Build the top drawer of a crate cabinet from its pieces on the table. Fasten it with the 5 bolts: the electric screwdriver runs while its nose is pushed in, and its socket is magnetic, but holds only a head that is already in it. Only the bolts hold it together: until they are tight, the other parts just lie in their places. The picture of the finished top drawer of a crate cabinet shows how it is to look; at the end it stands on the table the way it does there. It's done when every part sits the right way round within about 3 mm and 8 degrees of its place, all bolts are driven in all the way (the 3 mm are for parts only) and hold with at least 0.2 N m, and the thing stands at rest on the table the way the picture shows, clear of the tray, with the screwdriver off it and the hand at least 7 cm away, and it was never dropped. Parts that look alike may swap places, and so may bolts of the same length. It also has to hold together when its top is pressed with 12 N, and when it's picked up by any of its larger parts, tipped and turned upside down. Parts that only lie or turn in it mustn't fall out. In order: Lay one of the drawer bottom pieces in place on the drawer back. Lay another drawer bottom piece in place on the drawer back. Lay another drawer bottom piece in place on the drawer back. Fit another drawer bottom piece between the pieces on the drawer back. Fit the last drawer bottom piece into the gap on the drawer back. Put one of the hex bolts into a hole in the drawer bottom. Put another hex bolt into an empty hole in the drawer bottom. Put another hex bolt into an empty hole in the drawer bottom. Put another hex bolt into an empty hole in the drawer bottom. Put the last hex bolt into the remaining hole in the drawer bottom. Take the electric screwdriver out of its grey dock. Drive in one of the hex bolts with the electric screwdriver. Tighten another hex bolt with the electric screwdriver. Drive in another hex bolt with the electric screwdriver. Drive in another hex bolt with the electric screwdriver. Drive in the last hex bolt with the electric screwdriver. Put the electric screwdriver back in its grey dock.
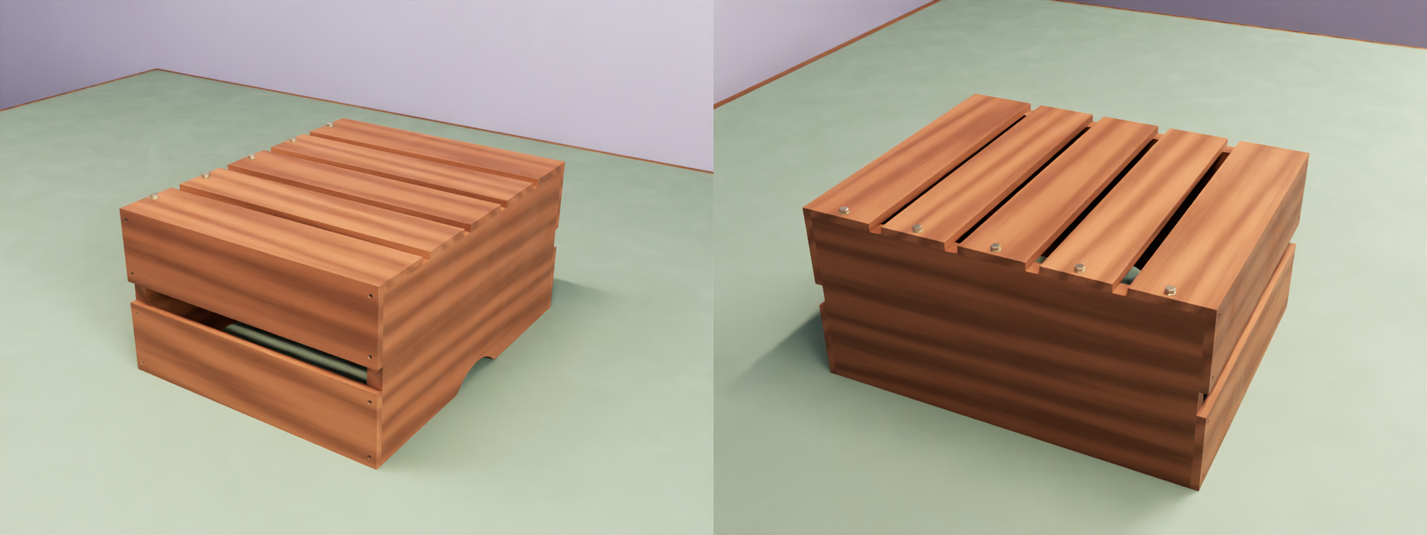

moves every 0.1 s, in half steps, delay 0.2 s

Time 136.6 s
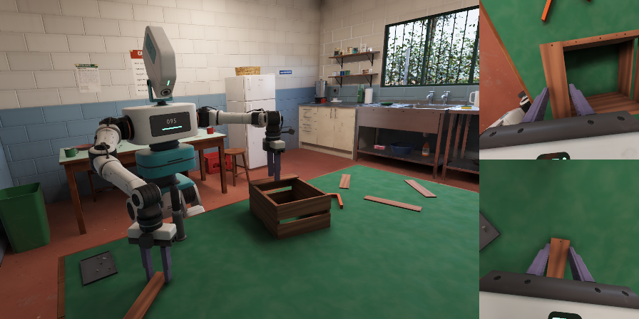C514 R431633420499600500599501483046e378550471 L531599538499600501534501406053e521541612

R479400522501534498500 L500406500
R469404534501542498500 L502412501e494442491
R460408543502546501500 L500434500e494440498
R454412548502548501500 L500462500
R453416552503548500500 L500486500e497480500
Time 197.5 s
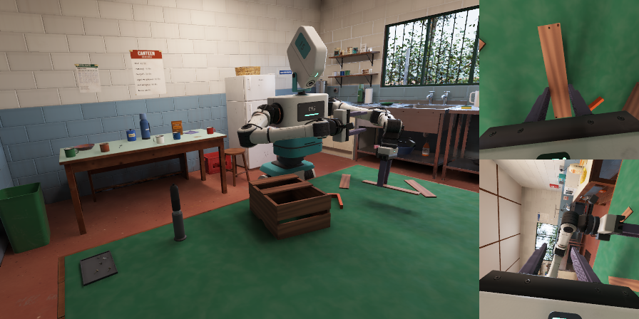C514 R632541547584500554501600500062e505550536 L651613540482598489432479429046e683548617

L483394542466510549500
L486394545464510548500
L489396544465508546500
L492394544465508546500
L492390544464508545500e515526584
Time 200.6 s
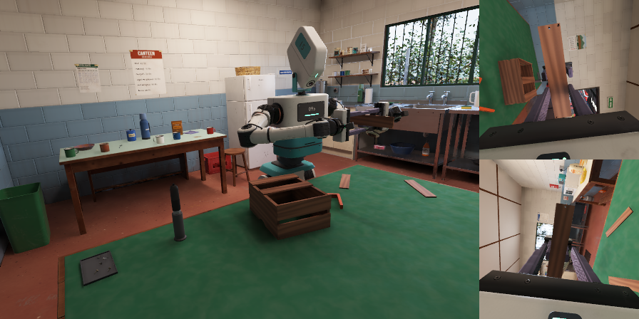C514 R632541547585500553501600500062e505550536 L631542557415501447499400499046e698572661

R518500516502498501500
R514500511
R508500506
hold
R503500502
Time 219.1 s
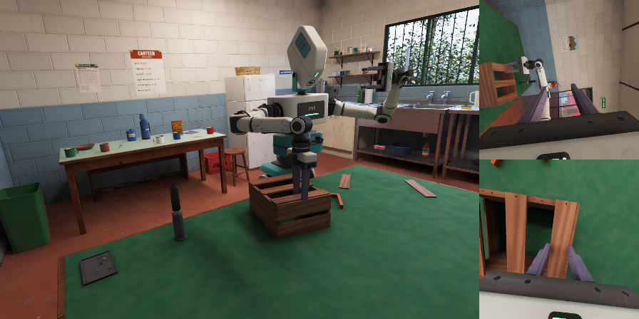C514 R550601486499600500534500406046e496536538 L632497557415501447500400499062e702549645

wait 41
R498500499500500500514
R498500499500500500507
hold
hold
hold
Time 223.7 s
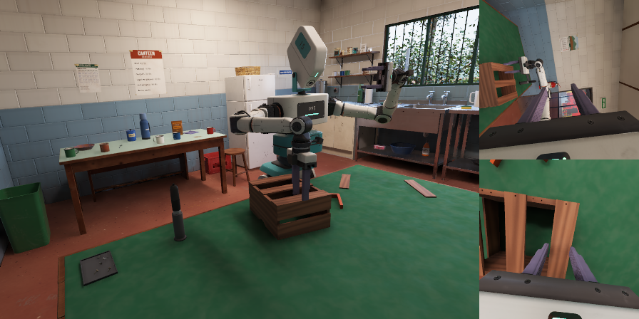C514 R550601485499600499534500406060e496536538 L632497557415501447500400499062e702549645

hold
hold
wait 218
R500488500 L500498500504500495500
R500464500 L499494502514500488500
R507442510500496500505 L499500502526498479500
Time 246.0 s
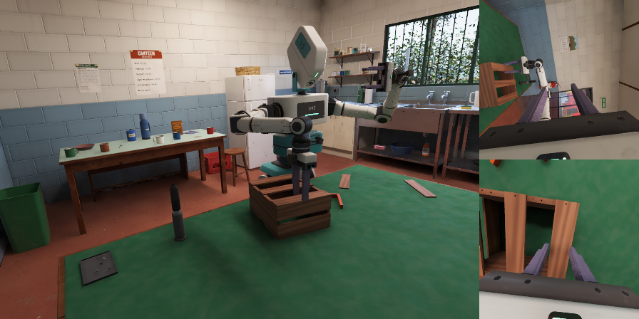C514 R549601485499600500534500406053e496536538 L632497557415501447499400499062e702549645

R520430530500488500500 L506518502536496469500
R537436550500482500503 L512538504542494464500
R551458568502480501500 L518554506543494462500e492422491
R559480582502482501504 L524566508543492462500
R562492587503482500500e512490497 L529574512543490462500
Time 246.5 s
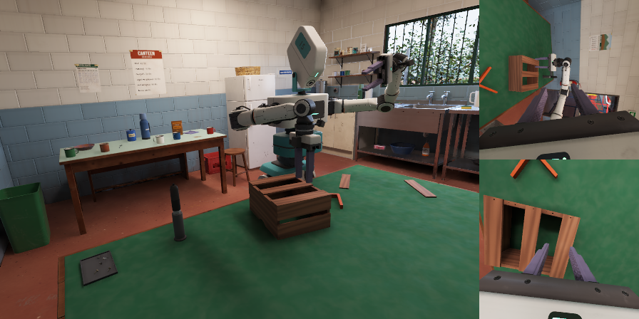C514 R555586493499600499543499410057e496532538 L633502558421538451475408469062e701532642

R565500586503484500500 L534580515543488460500e484454488
R565504584501484498500e526496489 L540582517541486458500
R564508585501484498500 L543582522538486459500
R561512586503486500500 L546588525538486459500
R565512584503486500503 L549588524537484458500
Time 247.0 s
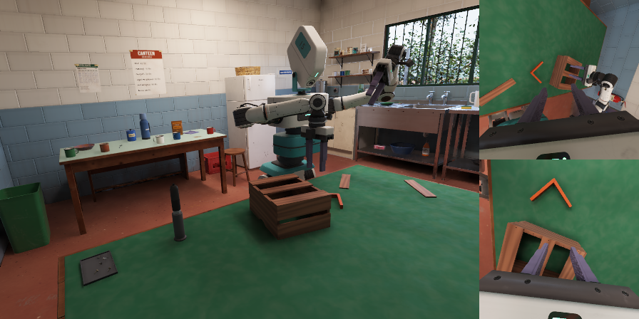C514 R572584516499600499557499418057e501529536 L642523561448579468453442434062e698518639

R564514585501486498500 L551590526535484456500e486484489
R562516584501486498500e558498489 L551588528531484458500e488472499
R560516583502486501500 L547582528526486462500e490472503
R560518583502486501500 L539568524520488470500e492480501
R560522583501486498500 L528548516514492481500e493484500
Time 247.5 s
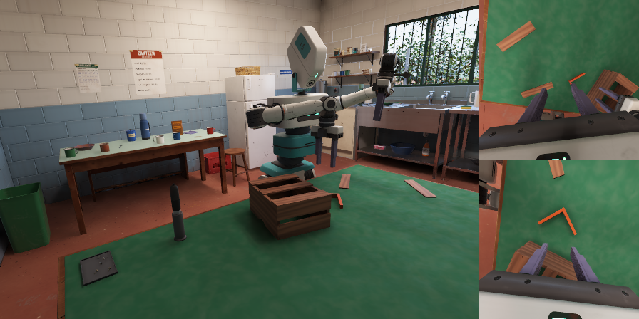C514 R589588539499600499568500426060e514530532 L656547569486599492450486415062e695512636

R560522583501486498505 L516526509507496488500
R562522584501486498500 L505510504502498494500
R562526584501486498500
R560530583501486498497
R559532582501484498500
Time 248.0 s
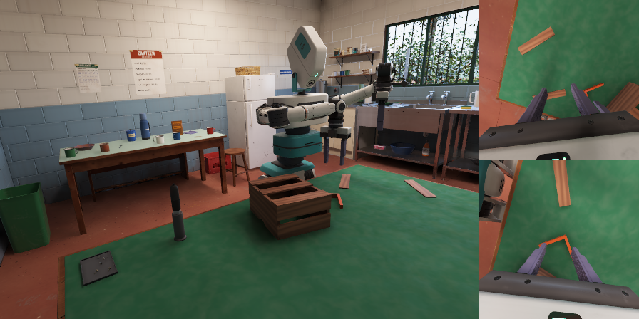C514 R606594562499600499577500436065e537531531 L661557572500600501454501411062e693509637

R560534580501484498500
R560538580501486498500
R558544576501484498500
R558550573501484498500
R553558570501482498500
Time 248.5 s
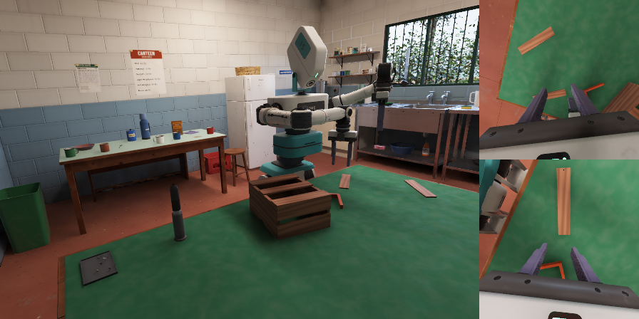C514 R622604584499600500585501448062e562535538 L661557572500600501454501411062e693509637

R542566557500482497500
R525574534500486497500
R511572516501492498500
R502554504
R500532500
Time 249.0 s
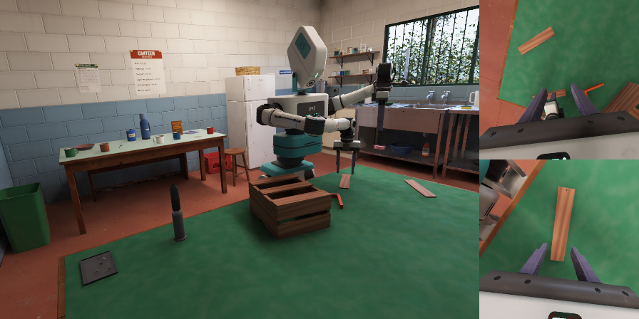C514 R633622599499600500592501461062e578545549 L661557572500600501454501411062e693509637

hold
R498504499
hold
hold
hold
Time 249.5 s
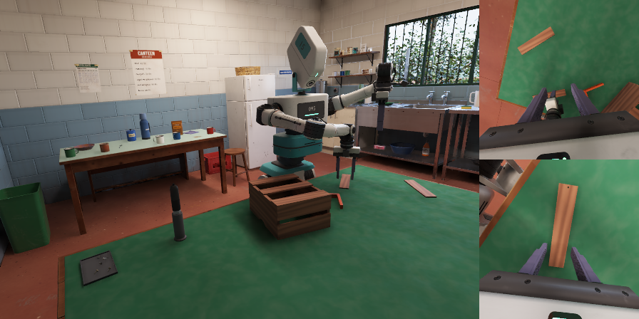C514 R633628599500600500592500461062e578549550 L661557572500600501454501411062e693509637

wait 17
R500500500500500500503
R501504498
R503510500500500500496
R502518501
R500524500499500502492
R498524499
R500520500
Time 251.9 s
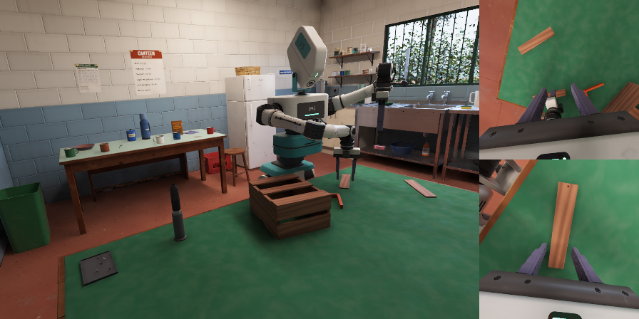C514 R634630599500600500592500461058e578550550 L661557572500600501454501411062e693509637

R500512500
R500508500
hold
R500502500
R500500500500500500460
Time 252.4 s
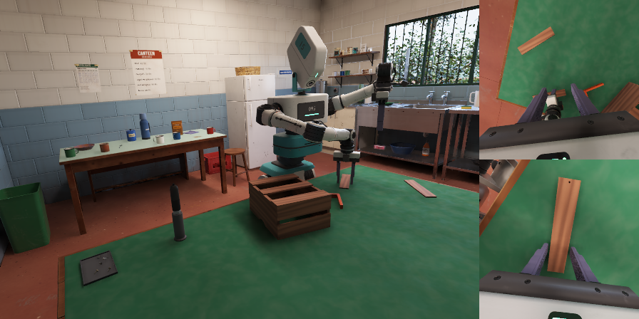C514 R633635599499600500592501461057e579552551 L661557572500600501454501411062e693509637

R500500500500500500460
R500500500500500500460
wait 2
R501500498498500499490
R500500500498500499490
R500500500500500500490
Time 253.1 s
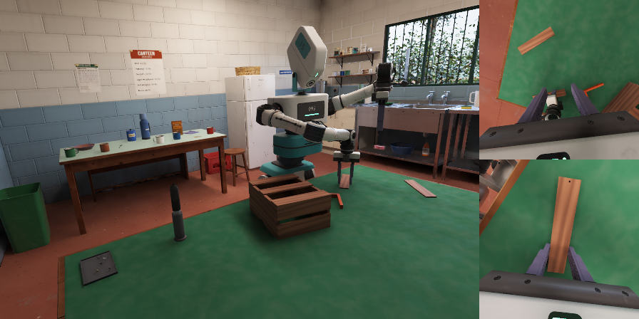C514 R633635599499600500592501461046e579552551 L661557572500600501454501411062e693509637

hold
hold
hold
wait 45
R500494500
R500472500
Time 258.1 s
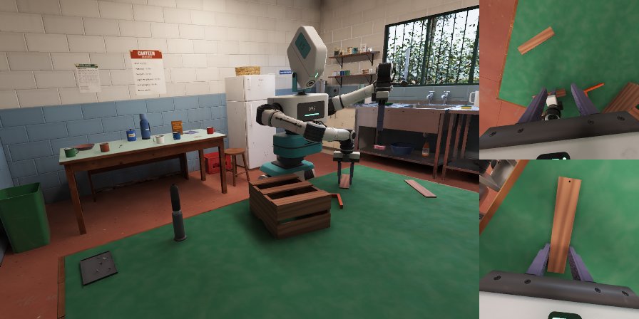C514 R633635599499600500592501461046e579552551 L661557572500600501454501411062e693509637

R498446496
R488422489500506500500
R478412476500512500500
R460420457500516500500
R445432444502518501500
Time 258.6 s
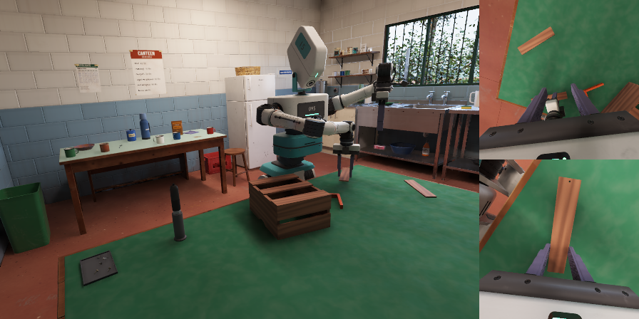C514 R632621597500600499591500458046e578547549 L661557572500600501454501411062e693509637

R436444435502516501500
R433452430500516503500
R431456426499516502500
R431458426499516502500
R430464427500514503500e402474477
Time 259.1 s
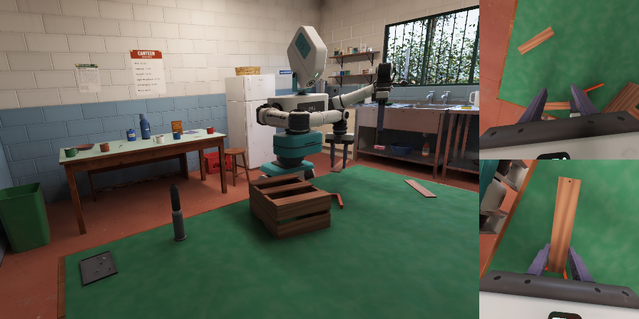C514 R616605581500600500583500445046e559537537 L661557572500600501454501411062e693509637

R431466426500514503500 Le498492503
R429468424500514503500
R428470426500514500500
R426476425500514500500
R428476423499514502500
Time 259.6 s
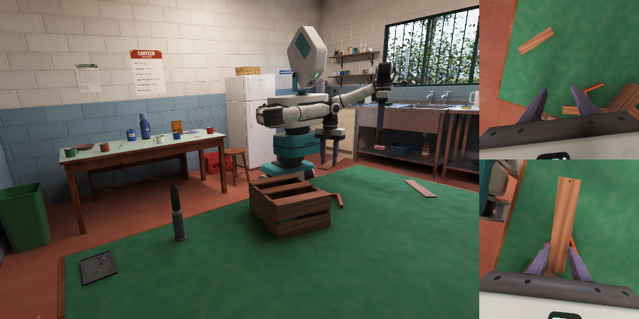C514 R597595560500600500575500434046e531530531 L661556572500600501454501411062e693507637

R426476422499514502500
R427478420499514502500
R429480422499514502500
R430482423499514502500
R428482423499514502500
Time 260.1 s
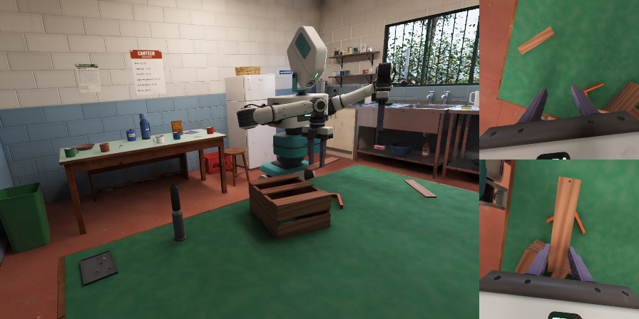C514 R577588539500600500566500425046e505530534 L661557572500600501454501411062e693508637

R426484422500514500500
R424488421500516500500
R424492421499516502500
R426496422499516502500
R428500423499518502500
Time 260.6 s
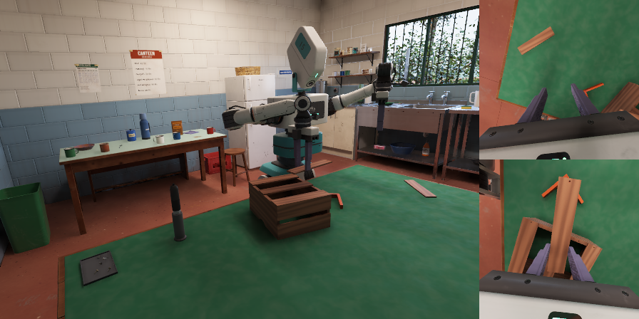C514 R557584518500600501554501416046e489532542 L661557572500600501454501411062e693508637

R426510425499518502500e479498514
R431524428497518500500
R448548446497518500500
R470566467499516502500
R489558484
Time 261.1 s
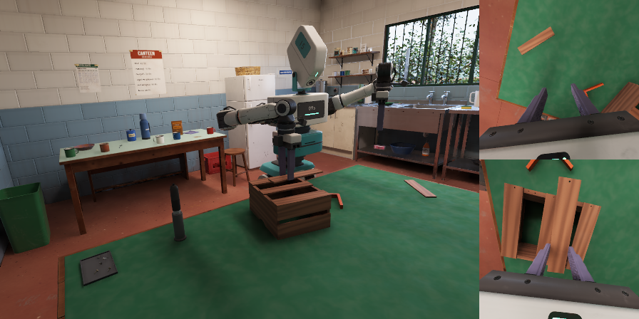C514 R537588498500600501540500408046e482532546 L661557572500600501454501411062e693507637

R498540496498502499500
R500518500
hold
hold
hold
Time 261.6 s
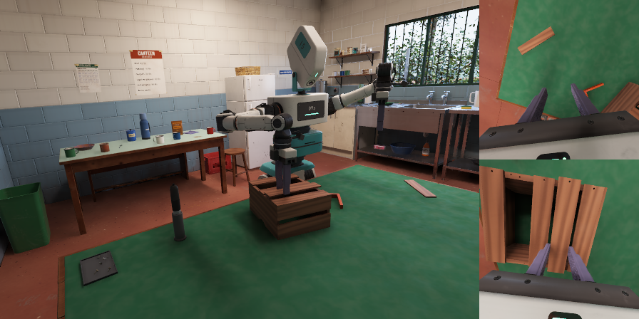C514 R535599495500600500535500406046e481535547 L661557572500600501454501411062e693507637

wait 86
R500502500
R500508500
R498512499500500503500
R500510497
R501508498
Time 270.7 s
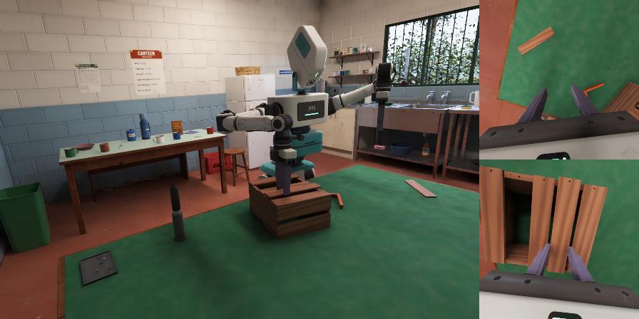C514 R535599495500600500535500406046e481536547 L661557572500600501454501411062e693507637

hold
R499502502
hold
hold
hold
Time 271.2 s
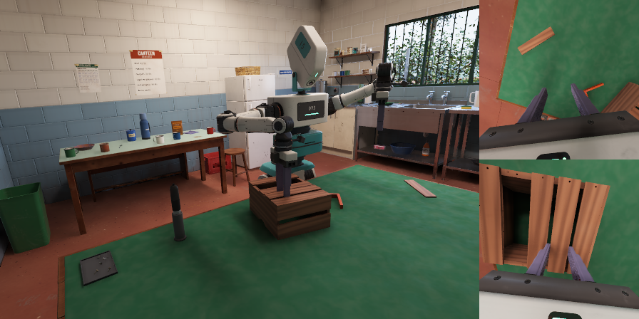C514 R535601495499600500535501406046e482536546 L661557572500600501454501411062e693507637

hold
hold
hold
hold
hold
hold
hold
hold
hold
hold
hold
hold
hold
hold
hold
hold
hold
hold
hold
hold
hold
hold
hold
hold
hold
hold
hold
hold
hold
hold
hold
hold
hold
hold
hold
hold
hold
hold
hold
hold
hold
hold
hold
hold
hold
hold
hold
hold
hold
hold
hold
hold
R500500500500500500514
R500500500500500500507
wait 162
R500496500 L502500501500496500500
R500478500 L507504500500486500500
R502456501500502500500 L514512501500472500500
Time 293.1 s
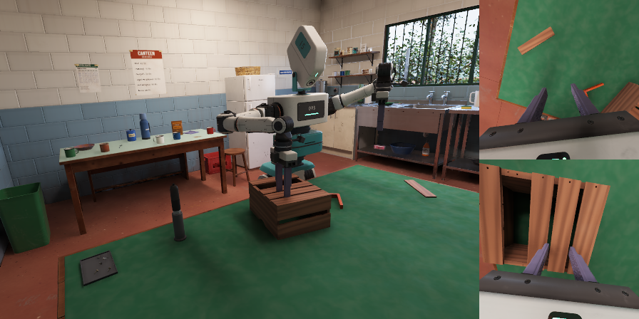C514 R535601495499600500535501406053e481536546 L661557572500600501454501411062e693507637

R512436507500506500500 L530524500500456500500
R526426515500510500500 L546534502500446500500
R543430520500514500500 L558542503500442500500
R556442525500518500500 L563548500500442500500
R566452532500520500500e536476479 L566556499500442500500
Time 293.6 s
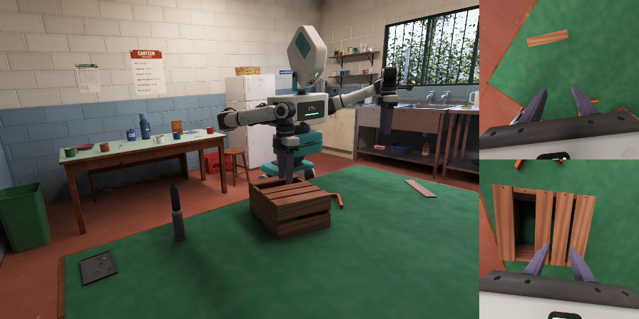C514 R538586497499600500529500404053e483533545 L669562572500600501489501401062e696509640

R569456534501518498500 L568558499500442500500e514522521
R568460536501518498500 L572560501500442500500
R563470532501520498500 L572562501498442499500
R546480522500516500500 L572566501500442500500
R528488513500510500500 L572570501500444500500
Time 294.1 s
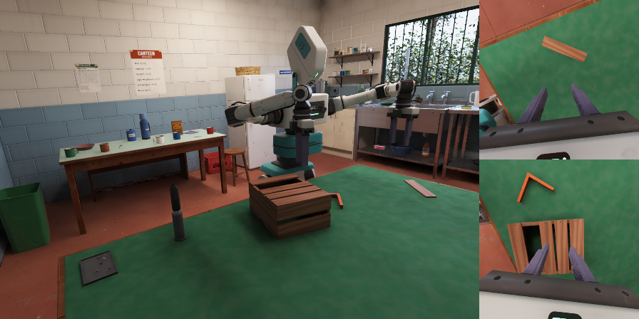C514 R556574506500600500512500401053e492528540 L688578572499600501543501410062e700516645

R512494507501506498500 L569572502501444498500e508526506
L568574503500444497500
R500502500 L564578501498446499500
L560584500498446499500
L550586500500444500500
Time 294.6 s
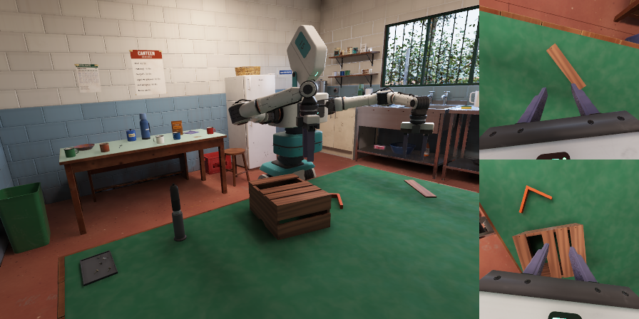C514 R562572509500600500504500400053e497526538 L707598572499600500584501445062e703525647

L537586500500448500500e497534488
L523582500500464497500
L510574500500480497500
L502556501498490499500
L500536500
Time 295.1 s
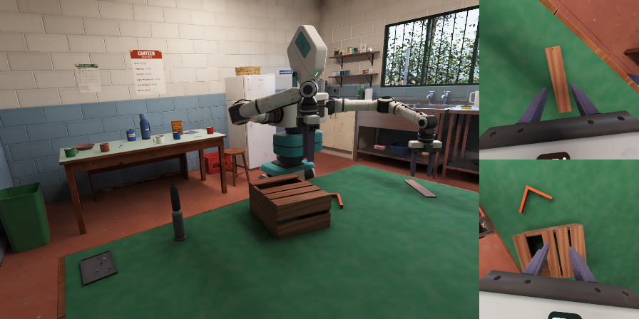C514 R562572509500600500504500400053e497526538 L717621572499600500599501485062e702535644

L500516500
hold
L500500500
hold
hold
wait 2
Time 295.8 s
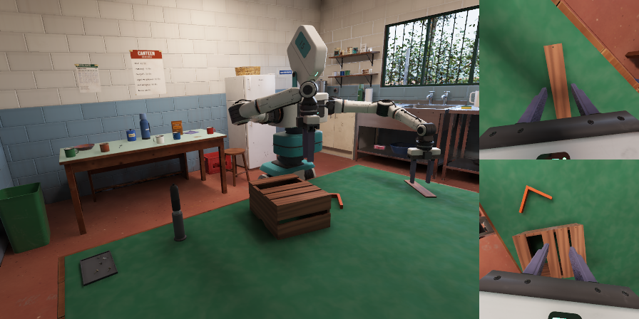C514 R562572509500600500505500400053e497526538 L717628572499600499599501488062e702540643

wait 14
L500500500500500500503
L500504500
L502510501500500500496
L501520498
L500526497500500500495
L498524499
L498518499
L500512500
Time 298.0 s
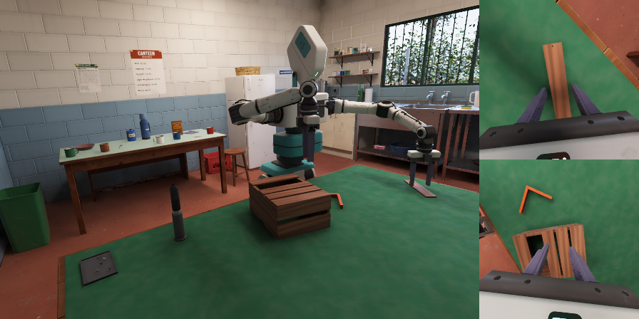C514 R562572509500600500505500400053e497526538 L718632572499600500599501488056e701542642

L500508500
hold
hold
L500500500500500500460
L500500500500500500460
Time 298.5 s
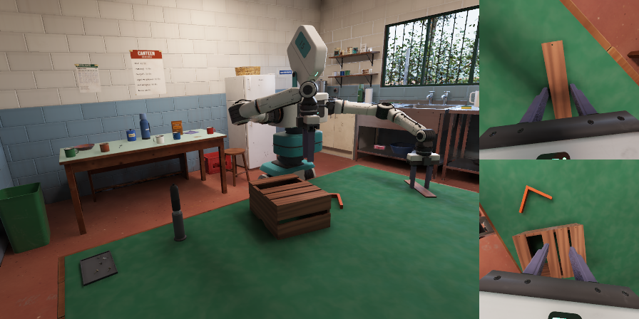C514 R562572509500600500505500400053e497526538 L717635572499600499599501488057e701543642

L500500500500500500460
hold
L500500500500500500460
L500500500500500500490
L500500500500500500490
L500500500500500500490
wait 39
L500498500
L500482500
L500456500
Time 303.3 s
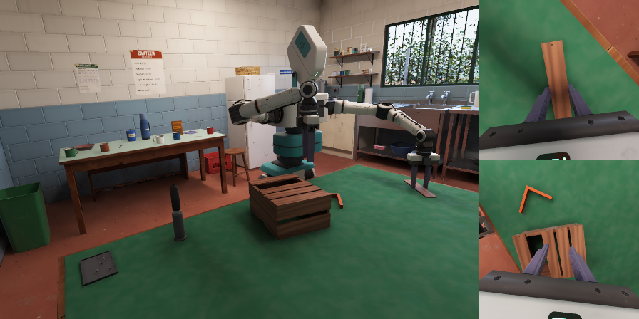C514 R562572509500600500505500400053e497526538 L717635572499600499599501488046e701543642

L497428500500506500500
L489410502502514501500e508454513
L478404506502522501500
L466406512502528501500
L457412518500532500500
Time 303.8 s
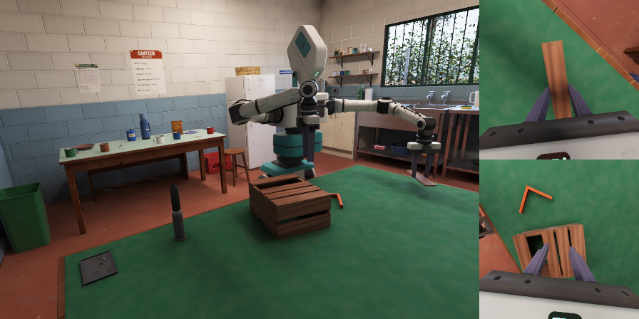C514 R562572509500600500505500400053e497526538 L716618572499600499598501481046e703536645

L450416520502534501500e505458526
L444418521502536501500
L440420520502536501500
L436424522502536501500
L438426523502538501500
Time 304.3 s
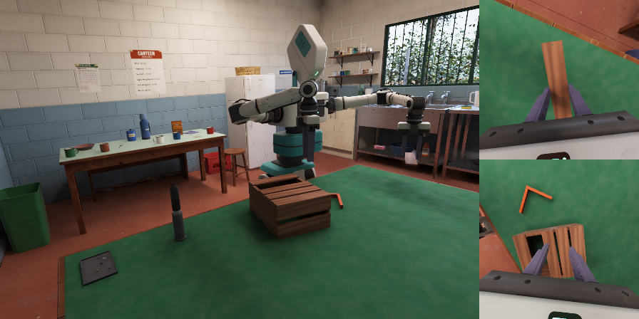C514 R562572509500600500505500400053e497525538 L703594577500600499587500452046e705525652

L435426524502542501500e494468511
L432430524502546501500
L446446519502540501500
L466468512502530501500
L484486505502518501500
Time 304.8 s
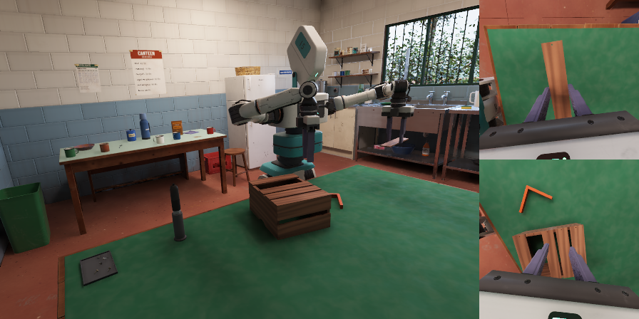C514 R562572509500600500504500400053e497526538 L685574583500600500563500422046e704517656

hold
hold
hold
hold
hold
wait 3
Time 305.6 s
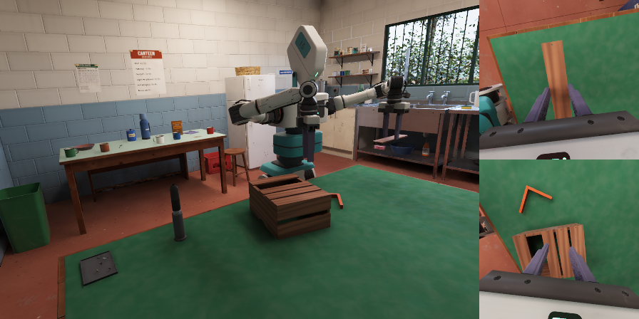C514 R562572509500600500505500400053e497526538 L682572585499600501554501416046e703516656

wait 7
B496500500
B489500500
B481500500
B474500500
B467500500
B460500500
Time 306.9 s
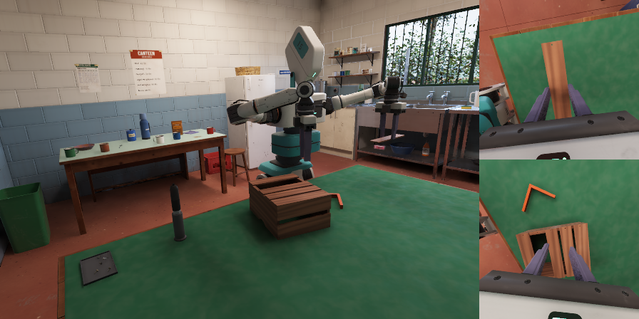C514 R559572513500600500504500400053e494526542 L679572589499600501554501416046e701516659

B454500500
B448500500
B443500500
B439500500
B435500500
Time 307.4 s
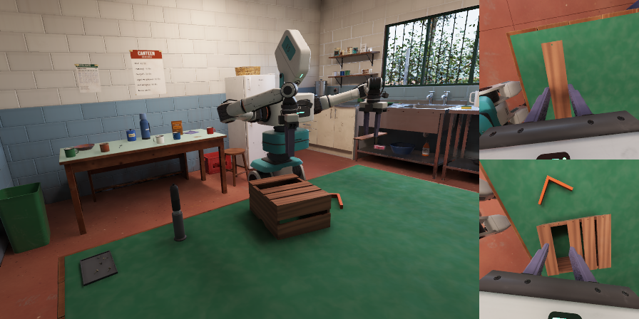C514 R546572534500600500505500400053e482526561 L666572610499600501554501416046e689516679

B433500500
B431500500
L500500500 B429500500
B429500500
B430500500
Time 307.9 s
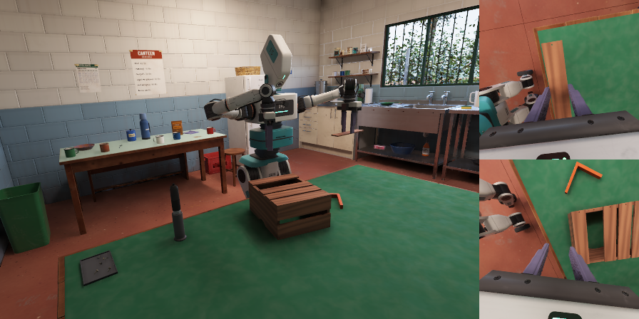C514 R526572565500600500505500400053e463526591 L646572641499600501554501416046e670516709

B431500500
B433500500
B436500500
B440500500
B445500500
